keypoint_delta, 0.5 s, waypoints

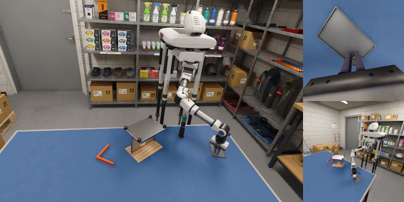R 533 918 908, 9 99 11, 74 0 -68, 13. Base. Camera 1700, 3 50 87, 100 -7 0

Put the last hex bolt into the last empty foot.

R500509500500500500500500500 B500500500
